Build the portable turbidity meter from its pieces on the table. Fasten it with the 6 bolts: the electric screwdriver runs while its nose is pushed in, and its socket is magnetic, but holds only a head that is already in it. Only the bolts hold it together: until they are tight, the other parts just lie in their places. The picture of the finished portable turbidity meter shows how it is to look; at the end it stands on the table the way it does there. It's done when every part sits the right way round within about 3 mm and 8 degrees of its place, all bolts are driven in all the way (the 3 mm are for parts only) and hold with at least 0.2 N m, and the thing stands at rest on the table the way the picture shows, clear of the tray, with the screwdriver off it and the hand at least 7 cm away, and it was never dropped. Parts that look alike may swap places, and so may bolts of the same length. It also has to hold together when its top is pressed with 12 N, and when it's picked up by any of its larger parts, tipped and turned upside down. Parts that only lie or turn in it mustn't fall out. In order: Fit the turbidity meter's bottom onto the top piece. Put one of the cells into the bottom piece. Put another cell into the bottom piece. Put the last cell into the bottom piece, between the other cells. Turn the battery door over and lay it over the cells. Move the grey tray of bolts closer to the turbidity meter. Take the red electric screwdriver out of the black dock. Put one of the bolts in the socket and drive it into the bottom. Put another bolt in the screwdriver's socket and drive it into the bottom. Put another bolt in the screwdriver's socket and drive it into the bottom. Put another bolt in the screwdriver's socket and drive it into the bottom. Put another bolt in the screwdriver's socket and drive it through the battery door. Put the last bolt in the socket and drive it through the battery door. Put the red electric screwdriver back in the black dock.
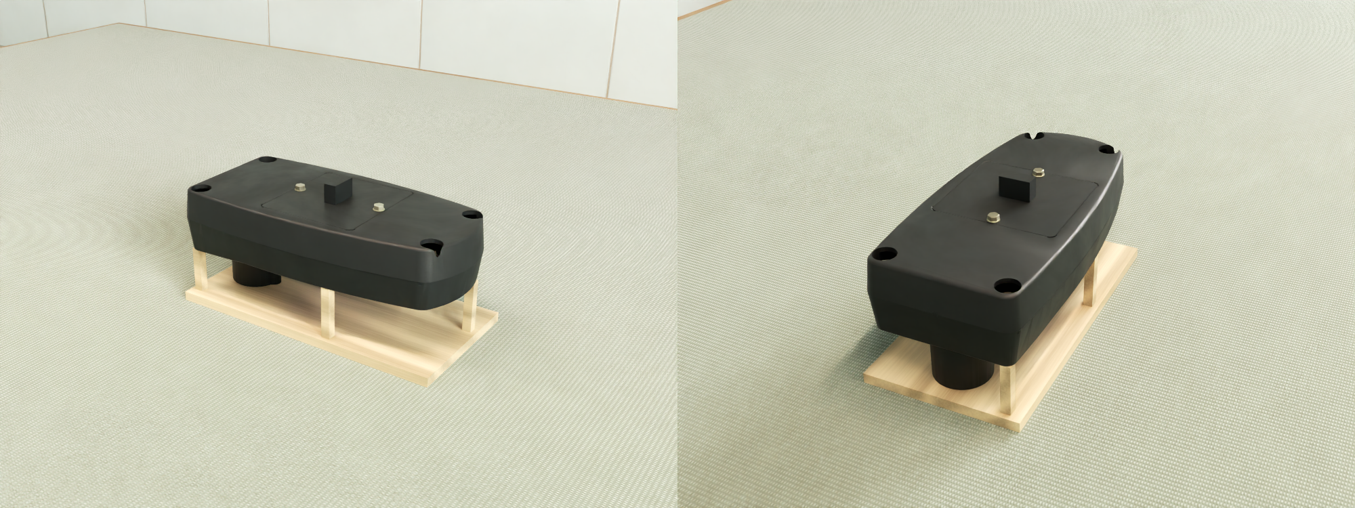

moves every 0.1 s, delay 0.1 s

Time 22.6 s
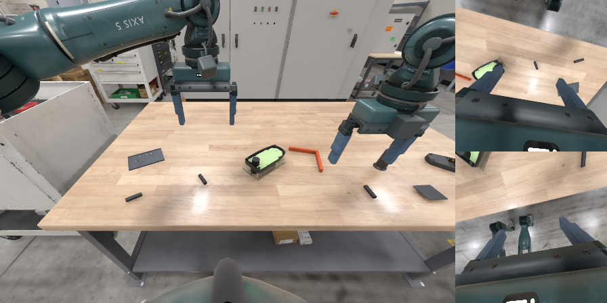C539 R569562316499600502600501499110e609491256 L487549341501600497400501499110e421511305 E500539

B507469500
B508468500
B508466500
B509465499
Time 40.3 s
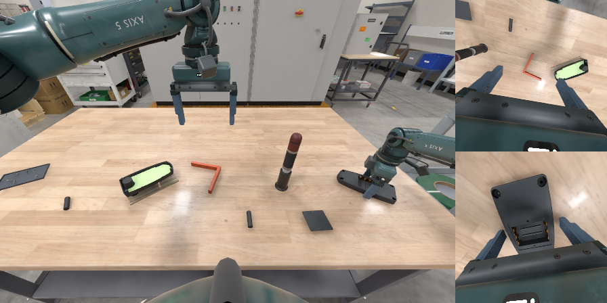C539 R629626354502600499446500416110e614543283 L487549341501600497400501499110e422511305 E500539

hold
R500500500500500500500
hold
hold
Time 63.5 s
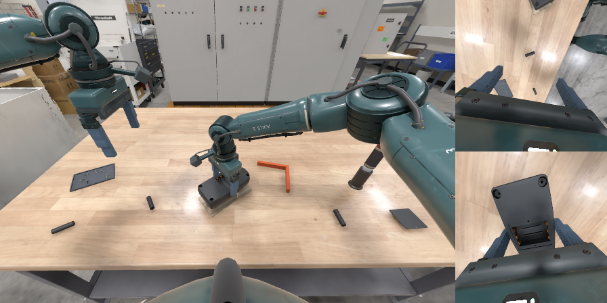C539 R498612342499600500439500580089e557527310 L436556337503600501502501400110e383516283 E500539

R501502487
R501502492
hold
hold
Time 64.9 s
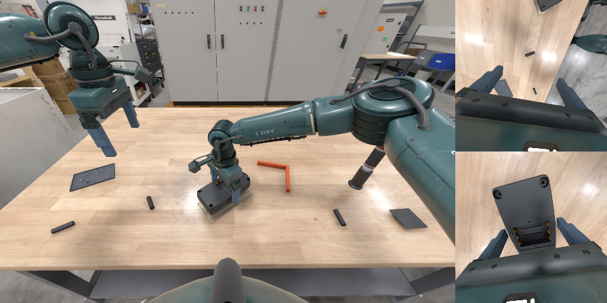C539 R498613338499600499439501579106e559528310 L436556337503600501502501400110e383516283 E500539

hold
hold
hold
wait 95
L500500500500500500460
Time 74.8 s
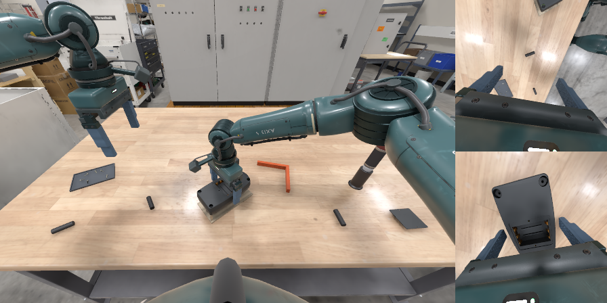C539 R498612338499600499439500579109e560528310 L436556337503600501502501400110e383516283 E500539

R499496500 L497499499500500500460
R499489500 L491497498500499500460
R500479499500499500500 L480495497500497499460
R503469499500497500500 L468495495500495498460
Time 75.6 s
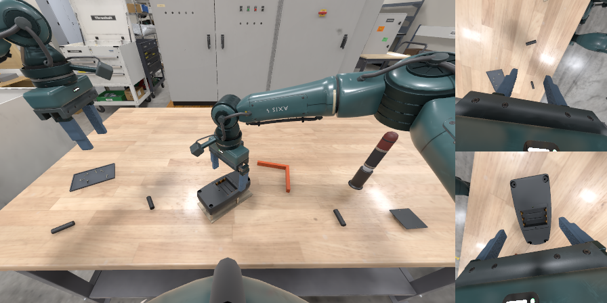C539 R502594338499600499431500573109e566519308 L418556334507600502511501401050e374521272 E500539

R538468497500484500500 L460517489500493497500
R539471497500484500500 L460519489500493497500
R541474497500484499500 L461523488501493498500
R543475497499483499500 L463526487501493498500
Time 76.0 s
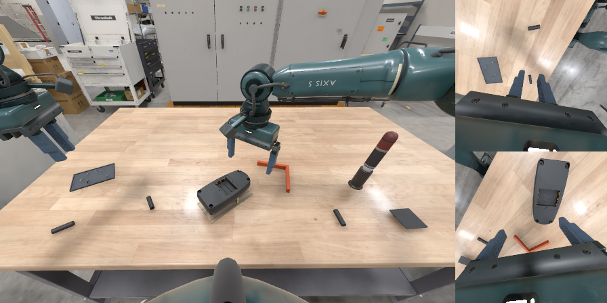C539 R518580337499600499416500554109e582513301 L400563329512599503522500402027e367529260 E500539

R544477497499483500500 L465528487501493497500
R546478497500483500500 L466529489501492497500
R546479497500482499500 L467531489500492497500
R546480498500482499500e528499477 L469531488501493497500
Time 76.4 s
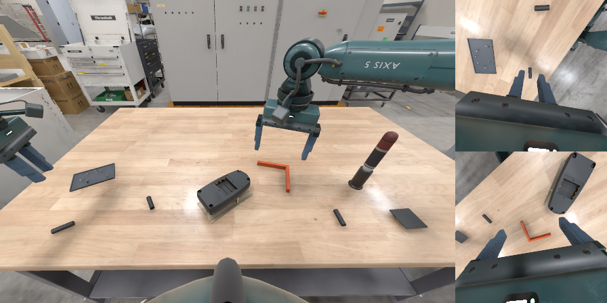C539 R537569336499600498405500530109e597512292 L384575324516598506533500406027e363536247 E500539

R545483497499481499500 L471534487501493498500
R542485496499481500500 L474537486501493498500
R535488498500482500500 L479542488501493497500
R523491499500485499500 L485544490502493497500
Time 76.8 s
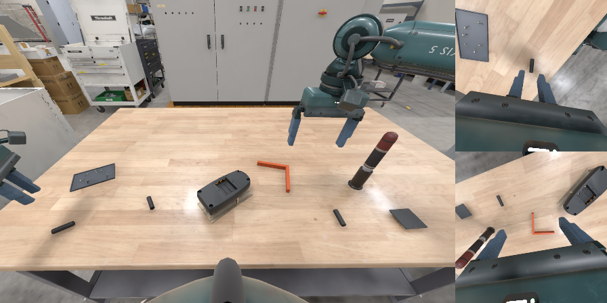C539 R556562335500600498400500502109e609513282 L371590318520598509543500410027e362541238 E500539

R512495500500491499500 L493544492502493498500e500507490
Re501499498 L501542495501494499500
L505533497501496499500e500503500
L506521499501498499500
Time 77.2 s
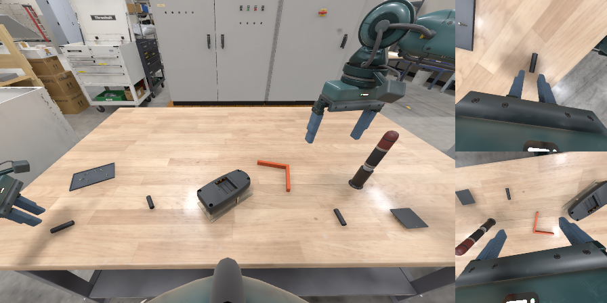C539 R563558335501600498401501488109e612514279 L367609315522597513552499414027e362542234 E500539

R500501500 L504512499
hold
hold
hold
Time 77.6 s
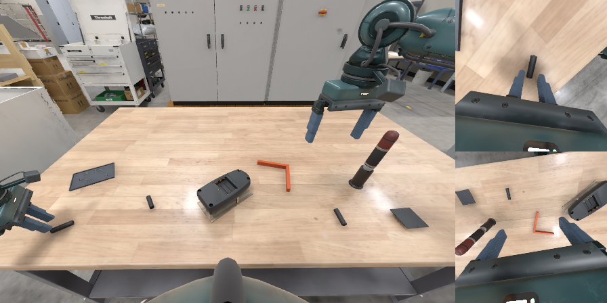C539 R563558335501600498401501488109e612514279 L369615314523596514553500415027e362542234 E500539

hold
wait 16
L501501501499500502500
L503502503497500505500
L506504505494500510500
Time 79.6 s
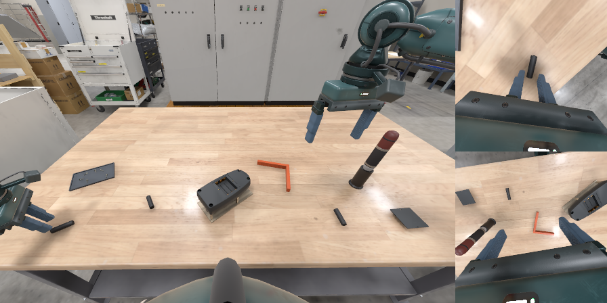C539 R563558335501600498401501488109e612514279 L369615315522597513553500415027e362542235 E500539

L509506506491500515500
L511506507489500519500
L511507508488500520500
L508508506490500516500
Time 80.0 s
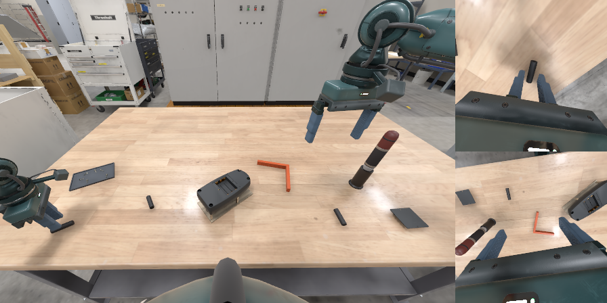C539 R563558335501600498401501488109e612514279 L373617317501600501553501415027e363541245 E500539

L505510503493500511500
L502511501496500506500
L499511500499500503500
L499507499
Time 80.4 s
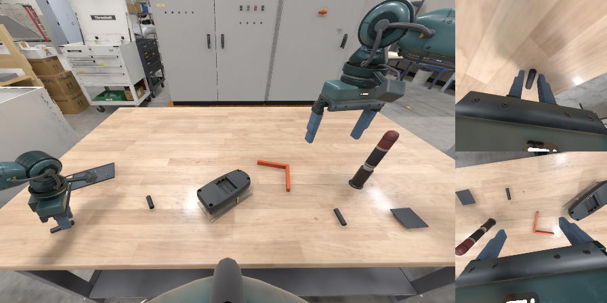C539 R563558335501600498401501488109e612514279 L376621319483598490553501415027e365541257 E500539

L499503500500500500473
hold
L500500500
hold
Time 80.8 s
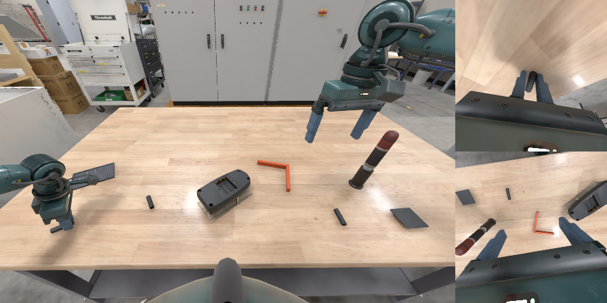C539 R562558335501600498401501488109e612514279 L375623319482598490553501415016e366542258 E500539

hold
hold
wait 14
L500497500
L500491500
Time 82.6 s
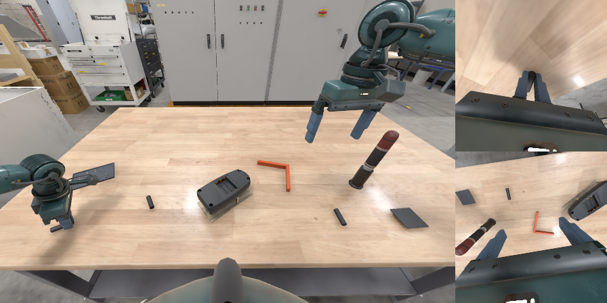C539 R563558335501600498401501488109e612514279 L375623319482598490553501415014e365541258 E500539

L500483501501496499500
L500475502501490498500
L508471505501484497500
L523470509502479497500
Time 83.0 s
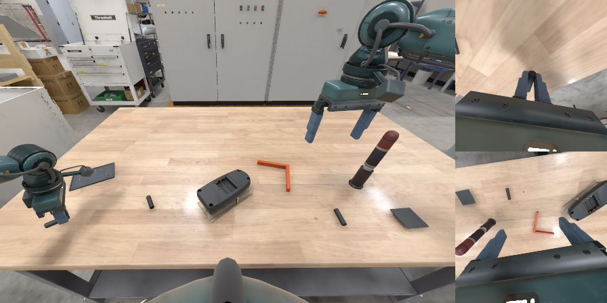C539 R563558335501600498401501488109e612514279 L375614320485598490561501421014e365540256 E500539

L536473512503477497500
L542477512503479498500e505491517
L544482512503481498500
L546485512503481498500
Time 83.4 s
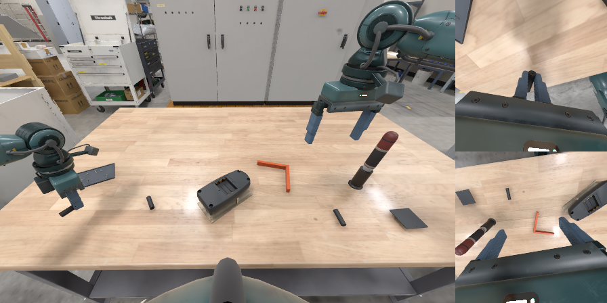C539 R562559335501600498401501488109e612514279 L391604324492599491583502445014e366539260 E500539

L547488512503482498500
L546490512503483498500e511493524
Re499504500 L546492512503484498500
L547492512503484499500e515493525
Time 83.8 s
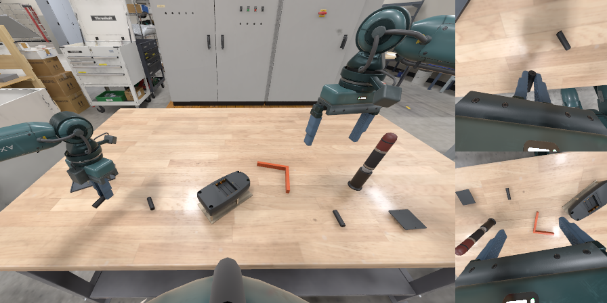C539 R562560335501600498401501488109e612514279 L410600329497600494595501469014e371538270 E500539

L547491511503484499500
L548490511504484499500
L548494510503485499500
L547494512503485500500
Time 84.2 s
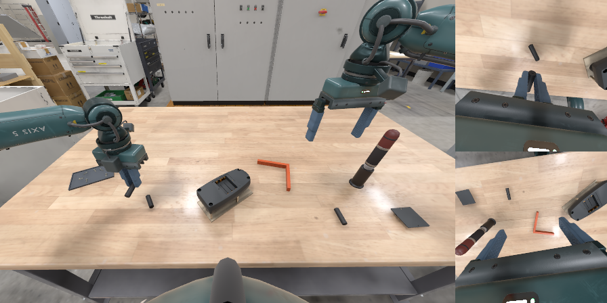C539 R562557335501600498401501488109e611513279 L431594333499600498600501492014e378532282 E500539

L547495513503484500500
L547496511503485500500e529492527
L547496510503485500500
L547496510503485500500
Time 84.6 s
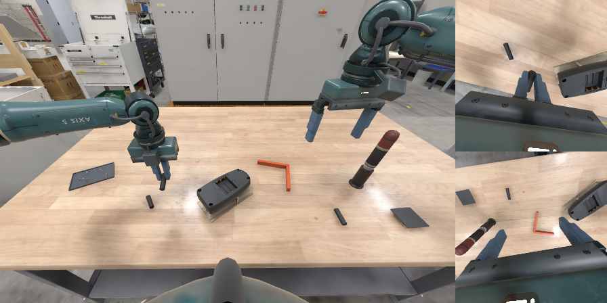C539 R562558335501600498401501488109e612514279 L452592337498600502599501515014e390530294 E500539

L548497511503485500500
L548499511503485501500
L548501509503485501500
L548503508504485501500
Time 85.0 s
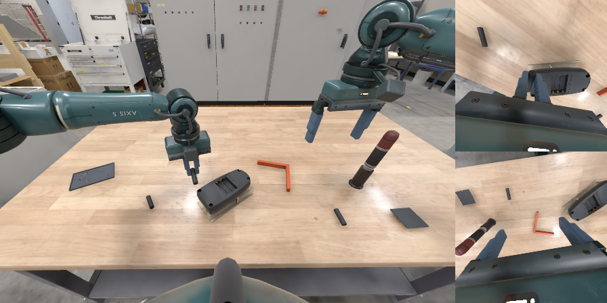C539 R563558335501600498401501488109e612514279 L473591341496600505593501537014e407528304 E500539

L546505508504485501500
L543507507503485501500
L535508505502487501500
L523508503502491501500
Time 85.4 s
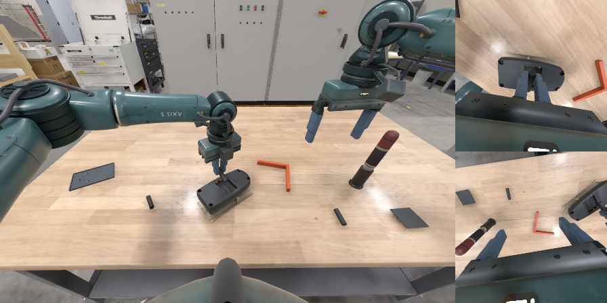C539 R562558335501600498401501488109e612514279 L493594343493599509582501557014e426529311 E500539

L511505502502495500500
L503502501
hold
hold
hold
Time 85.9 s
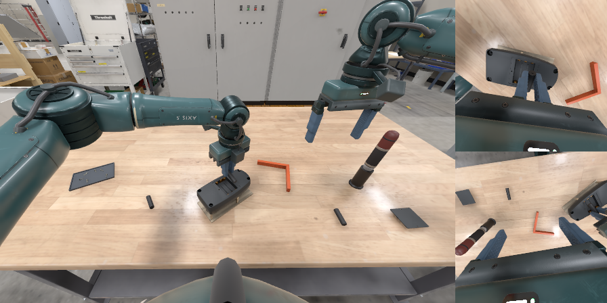C539 R562558335501600498401501488109e612514279 L497596344492599510578500562014e433530312 E500539

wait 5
L500501500
L500507500499500500500
L499513500
L499516500e501505501
L500516500
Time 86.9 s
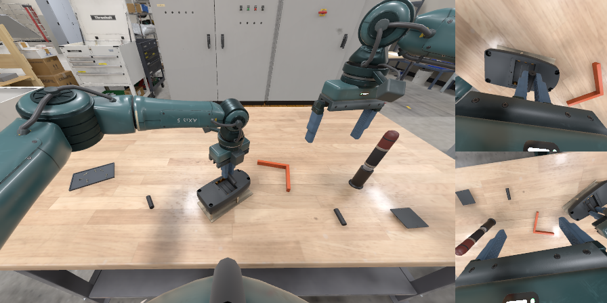C539 R563558335501600498401501488109e612514279 L497599344492599509578501562014e433532312 E500539

L500512500
L499509500
hold
L500500500500500500514
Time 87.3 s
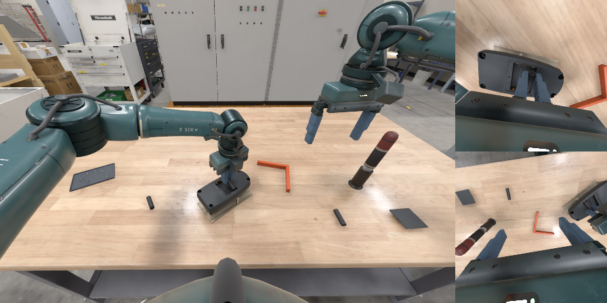C539 R563559335501600498401501488109e612514279 L497605344492599509578501562014e433534312 E500539

L501499500500501500505
hold
L500500500
hold
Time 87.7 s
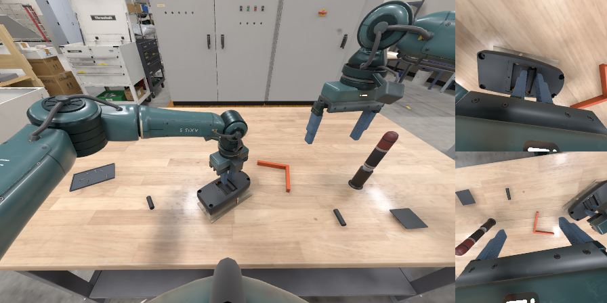C539 R563559335501600498401501488109e612514279 L497605344492599509579501562019e434534312 E500539

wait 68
L500495500
L499489500500500500508
L490482500
L477479499501500500500
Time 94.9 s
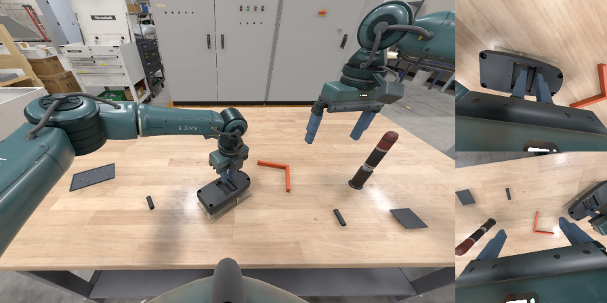C539 R562559335501600498401501488109e612514279 L496603344492599509579501562023e433533312 E500539

L465482498
L458488496501501501500
L454493494501501502500
L453497493502501502500
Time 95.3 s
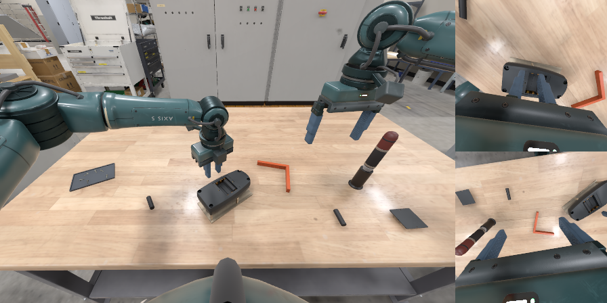C539 R563559335501600498401501488109e612514279 L483595343492599511579500561027e420528309 E500539

L453500493
L453502492501501501500
L453504493502501502500e464498478
L455507493502501502500
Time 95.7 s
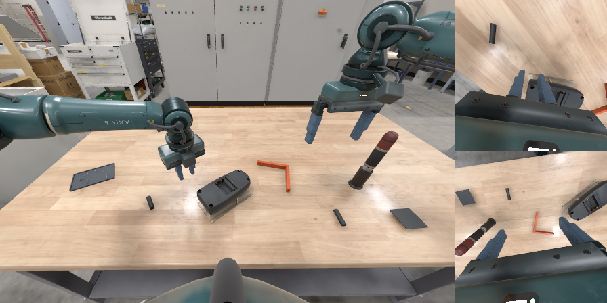C539 R563559335501600498401501488109e612514279 L462595340490599514580500560027e401528301 E500539

L456510492502501502500
L456514490
L458518489502501502500
L462523489503501502500
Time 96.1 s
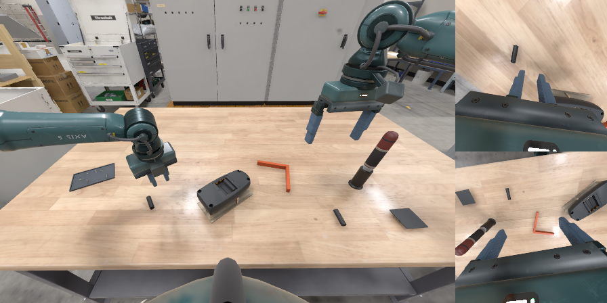C539 R563559335501600498401501488109e612514279 L443599337488598517581500559027e387529291 E500539

L474528491503501502500
L488532493502501502500
L499526496e502507503
L504517498
